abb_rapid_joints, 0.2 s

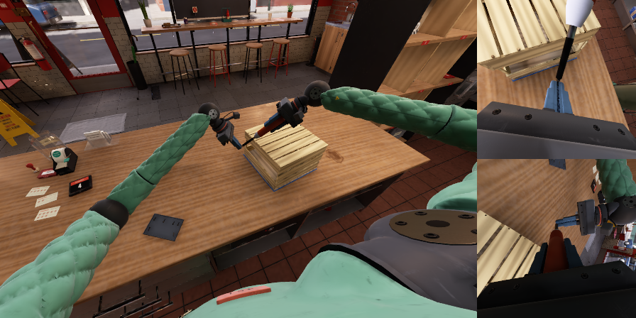R joints 40 82 -44 122 -72 51 -127, 645 -375 1094, 29 64 -71, 30 64 71, 30. L joints 52 7 -58 90 76 -87 133, 700 -256 977, -25 -53 -81, -90 43 0, 2. Torso joints 764. Base. Head -21 46. Camera 138 -37 1524, 64 -25 -73, -36 -93 0
T_ROB_R: MoveAbsJ [39.9,82.4,-44.1,122.1,-72.4,51.0,-126.8], vmax, fine, tool0;
T_ROB_R: g_MoveTo 30.4;
T_ROB_L: MoveAbsJ [52.2,6.8,-57.9,89.7,75.9,-86.6,132.8], vmax, fine, tool0;
T_ROB_L: g_MoveTo 1.7;
Set_torso [764.4];
Set_base [0.0,0.0,0.0];
Set_head [-21.2,45.9];

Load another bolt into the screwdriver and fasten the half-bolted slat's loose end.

T_ROB_R: MoveAbsJ [39.8,82.5,-44.1,122.1,-72.2,50.9,-126.9], vmax, fine, tool0;
T_ROB_R: g_MoveTo 20.7;
T_ROB_L: MoveAbsJ [52.3,6.5,-57.8,89.7,75.9,-86.7,133.1], vmax, fine, tool0;
T_ROB_L: g_MoveTo 0.0;
